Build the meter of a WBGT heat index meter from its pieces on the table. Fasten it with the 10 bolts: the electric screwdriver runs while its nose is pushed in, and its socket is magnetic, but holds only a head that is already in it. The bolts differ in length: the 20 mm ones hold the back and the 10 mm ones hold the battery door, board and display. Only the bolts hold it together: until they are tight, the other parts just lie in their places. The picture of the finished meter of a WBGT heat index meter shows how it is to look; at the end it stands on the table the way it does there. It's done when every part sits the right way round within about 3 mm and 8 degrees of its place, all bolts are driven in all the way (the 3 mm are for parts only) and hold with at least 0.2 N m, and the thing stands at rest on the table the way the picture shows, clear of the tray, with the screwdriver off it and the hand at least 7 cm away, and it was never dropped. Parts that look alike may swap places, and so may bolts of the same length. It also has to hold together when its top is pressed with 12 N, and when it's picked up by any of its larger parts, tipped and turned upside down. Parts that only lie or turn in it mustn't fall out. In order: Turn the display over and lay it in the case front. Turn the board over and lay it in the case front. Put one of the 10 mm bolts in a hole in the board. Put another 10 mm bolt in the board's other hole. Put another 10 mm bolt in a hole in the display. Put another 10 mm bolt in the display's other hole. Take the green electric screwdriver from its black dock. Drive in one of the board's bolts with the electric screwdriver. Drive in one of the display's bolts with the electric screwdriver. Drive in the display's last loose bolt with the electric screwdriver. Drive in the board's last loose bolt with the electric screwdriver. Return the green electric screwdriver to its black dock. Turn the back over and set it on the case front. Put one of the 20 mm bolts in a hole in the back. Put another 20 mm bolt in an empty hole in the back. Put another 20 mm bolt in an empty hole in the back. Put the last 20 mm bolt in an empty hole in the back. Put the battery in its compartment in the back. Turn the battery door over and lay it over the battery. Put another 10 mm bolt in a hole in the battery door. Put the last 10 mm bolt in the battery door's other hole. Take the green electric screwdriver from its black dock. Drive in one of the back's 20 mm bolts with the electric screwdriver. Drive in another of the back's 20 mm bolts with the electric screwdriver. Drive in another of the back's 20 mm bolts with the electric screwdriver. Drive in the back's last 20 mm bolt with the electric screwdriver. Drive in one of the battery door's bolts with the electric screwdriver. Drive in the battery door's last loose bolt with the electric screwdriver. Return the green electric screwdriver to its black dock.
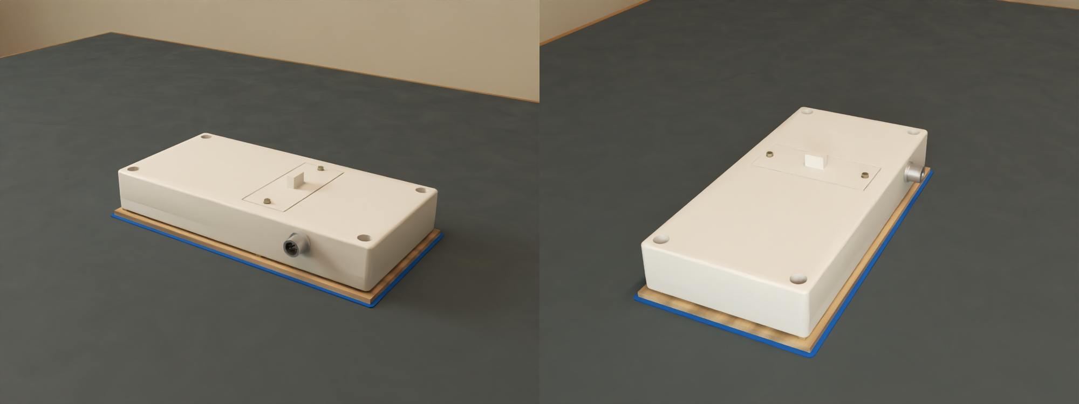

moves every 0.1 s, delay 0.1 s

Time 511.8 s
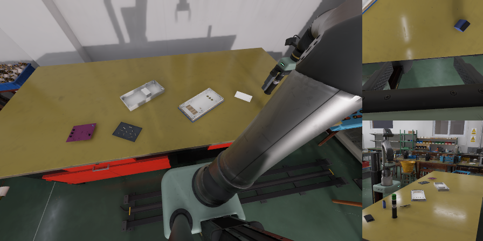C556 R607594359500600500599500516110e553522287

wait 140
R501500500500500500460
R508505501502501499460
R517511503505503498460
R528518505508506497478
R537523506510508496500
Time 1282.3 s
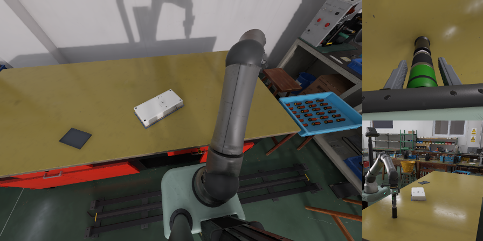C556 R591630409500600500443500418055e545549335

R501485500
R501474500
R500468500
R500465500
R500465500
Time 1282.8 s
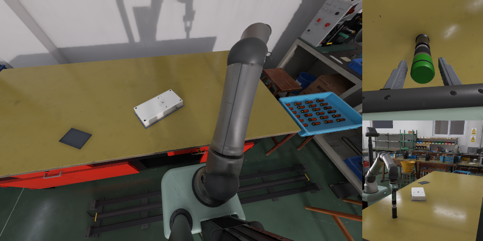C556 R591618409500600500443500418055e545547333

R500468500
R500473500
R500481500
R500492500
hold
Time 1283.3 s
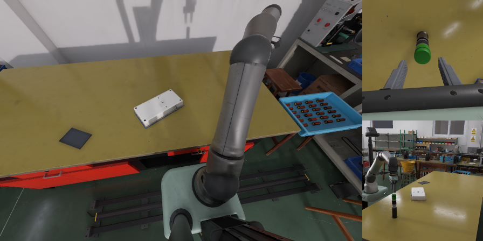C556 R591603409500600500443500418055e546545332

hold
hold
hold
hold
hold
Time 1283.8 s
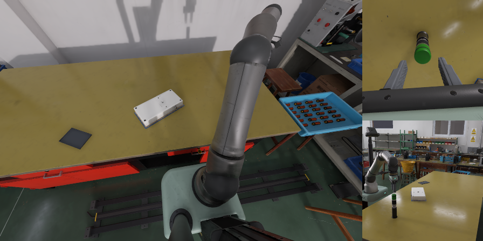C556 R591603409500600500443500418055e546545332

hold
hold
hold
hold
hold
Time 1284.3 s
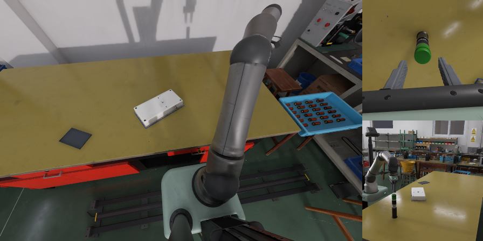C556 R591603409500600500443500418055e546545332

done
